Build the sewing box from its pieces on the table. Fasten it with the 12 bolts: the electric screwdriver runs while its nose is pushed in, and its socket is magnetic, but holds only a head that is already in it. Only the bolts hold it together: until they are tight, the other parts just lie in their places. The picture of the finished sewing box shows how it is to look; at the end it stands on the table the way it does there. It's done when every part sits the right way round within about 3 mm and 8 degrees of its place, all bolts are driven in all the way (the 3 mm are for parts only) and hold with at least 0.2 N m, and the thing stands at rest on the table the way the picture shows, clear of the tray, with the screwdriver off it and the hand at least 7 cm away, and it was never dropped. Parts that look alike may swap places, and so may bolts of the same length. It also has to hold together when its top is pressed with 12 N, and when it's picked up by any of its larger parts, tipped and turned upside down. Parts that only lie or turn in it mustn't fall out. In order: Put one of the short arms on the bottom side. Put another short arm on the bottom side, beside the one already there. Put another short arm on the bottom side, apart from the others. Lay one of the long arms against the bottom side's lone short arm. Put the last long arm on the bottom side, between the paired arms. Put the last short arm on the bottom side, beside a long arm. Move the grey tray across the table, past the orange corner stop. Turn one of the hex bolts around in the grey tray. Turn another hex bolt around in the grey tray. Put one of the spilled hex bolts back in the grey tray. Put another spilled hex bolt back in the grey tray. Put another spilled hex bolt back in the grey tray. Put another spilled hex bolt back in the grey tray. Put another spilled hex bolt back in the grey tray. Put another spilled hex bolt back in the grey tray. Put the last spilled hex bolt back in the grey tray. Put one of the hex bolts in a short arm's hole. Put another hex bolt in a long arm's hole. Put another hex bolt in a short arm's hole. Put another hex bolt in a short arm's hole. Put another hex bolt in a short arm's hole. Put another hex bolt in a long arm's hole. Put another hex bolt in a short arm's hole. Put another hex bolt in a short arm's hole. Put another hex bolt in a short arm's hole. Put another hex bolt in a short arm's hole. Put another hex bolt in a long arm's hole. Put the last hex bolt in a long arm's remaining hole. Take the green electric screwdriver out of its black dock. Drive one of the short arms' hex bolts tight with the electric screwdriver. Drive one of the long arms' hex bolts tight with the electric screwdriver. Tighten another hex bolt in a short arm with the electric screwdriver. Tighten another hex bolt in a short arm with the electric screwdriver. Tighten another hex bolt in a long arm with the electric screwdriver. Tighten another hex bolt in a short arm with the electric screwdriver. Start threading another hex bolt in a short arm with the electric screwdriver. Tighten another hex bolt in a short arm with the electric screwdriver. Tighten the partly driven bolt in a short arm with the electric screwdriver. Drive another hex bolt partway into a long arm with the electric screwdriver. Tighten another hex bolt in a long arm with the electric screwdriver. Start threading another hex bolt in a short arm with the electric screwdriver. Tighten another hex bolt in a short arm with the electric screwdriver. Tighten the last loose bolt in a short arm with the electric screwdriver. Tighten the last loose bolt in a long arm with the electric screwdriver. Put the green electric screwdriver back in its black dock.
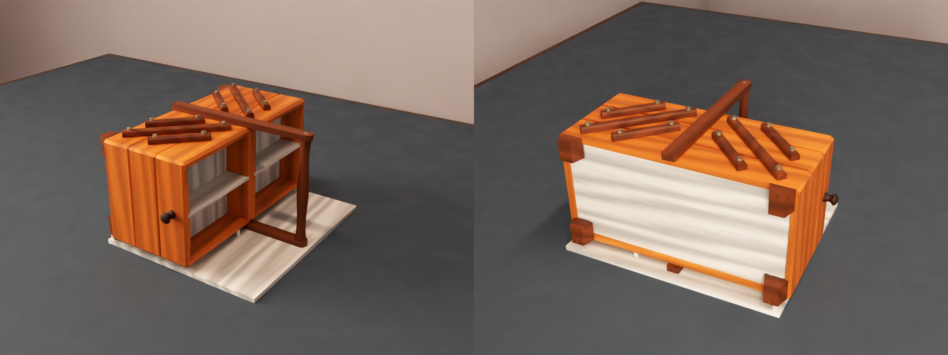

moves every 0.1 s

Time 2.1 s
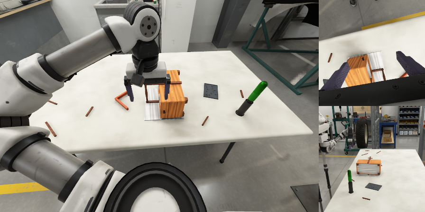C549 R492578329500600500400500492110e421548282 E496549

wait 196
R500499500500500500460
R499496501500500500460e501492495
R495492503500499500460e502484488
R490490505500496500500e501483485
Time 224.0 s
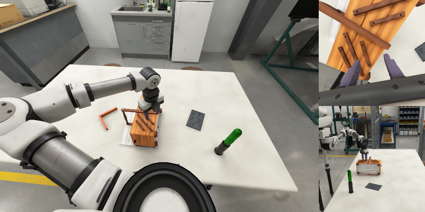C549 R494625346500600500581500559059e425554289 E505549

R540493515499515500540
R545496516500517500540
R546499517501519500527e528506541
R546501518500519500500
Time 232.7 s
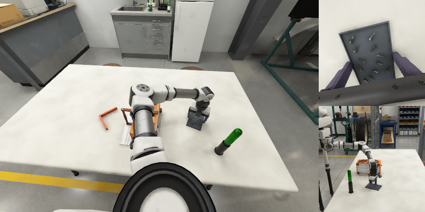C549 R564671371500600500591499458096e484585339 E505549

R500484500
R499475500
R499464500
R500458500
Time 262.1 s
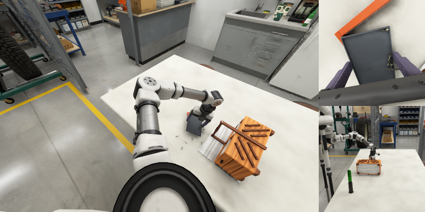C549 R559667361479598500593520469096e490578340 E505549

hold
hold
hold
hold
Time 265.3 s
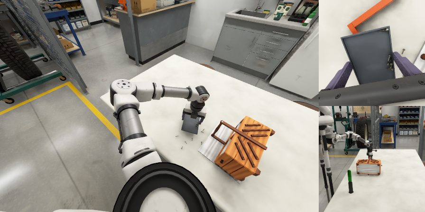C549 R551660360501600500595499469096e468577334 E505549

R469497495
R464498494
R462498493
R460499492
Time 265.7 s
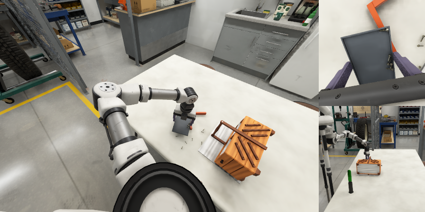C549 R536661357501600500595499469096e456575328 E505549

R460500492
R460500493
R461500494
R464500495
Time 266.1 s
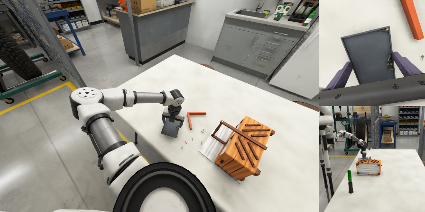C549 R520662355501600500595499469096e444573318 E505549

R468499496
R474499497
R480499498
R487501498
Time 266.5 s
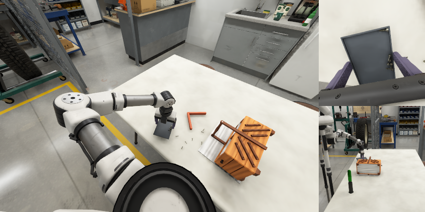C549 R510663354501600500595499469096e437572311 E505549

R493503499
R497506500
R499507500
R500507500
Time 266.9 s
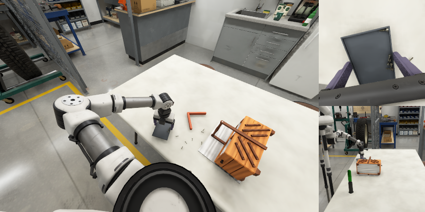C549 R508666353501600500595499469096e436574310 E505549

R500508500
R500507500
R500505499
R500504500500500500514
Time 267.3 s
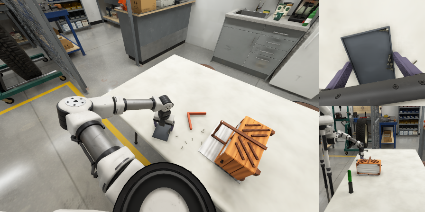C549 R508670353501600500595499469096e436576311 E505549

hold
hold
hold
hold
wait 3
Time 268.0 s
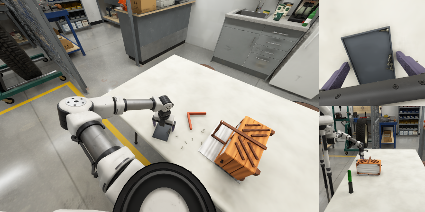C549 R508670354501600500595499469110e436576311 E505549

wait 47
R500499500
R500497500
R500494499
R500491499
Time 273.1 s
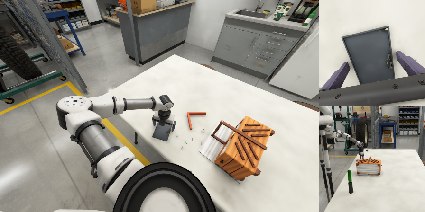C549 R508669353501600500595499469110e436576311 E505549

R501491500500501500460
R504493500500503500460
R507496500500506500460
R509496501500508500460
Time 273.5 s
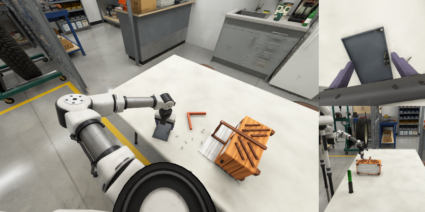C549 R510666354501600500593499464080e437574312 E505549

R511496501500510500460
R513496501500511500460
R512498501500511500460
R511500501500509500467
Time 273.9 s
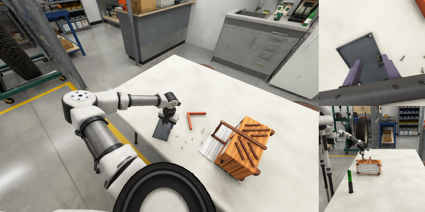C549 R515665354501600500587500450040e440573315 E505549

R508501501500506500500
R506501501500504500500
hold
R501500500
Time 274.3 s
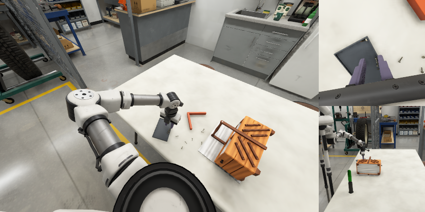C549 R517665354501600500584500446028e442573317 E505549

hold
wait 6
R500502500
R501503500
R501505500
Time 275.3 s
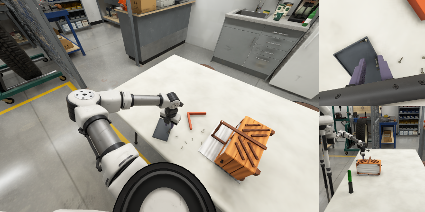C549 R517666354501600500584500446028e442574317 E505549

R501506500
R500506500
R500505500
R499504500
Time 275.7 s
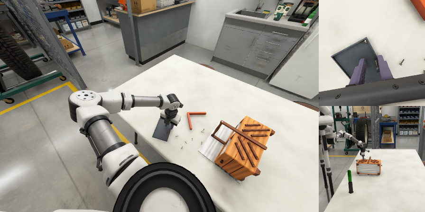C549 R517668354501600500584499446028e442575317 E505549

R499504500
R498503502
R496501503
R495500504
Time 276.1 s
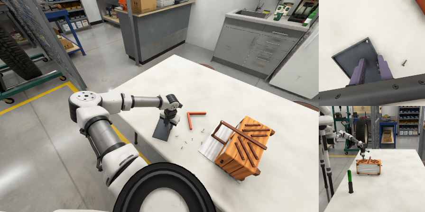C549 R516669355501600500584499446028e442576317 E505549

R495500505
R495500505
R495500504
R495499504
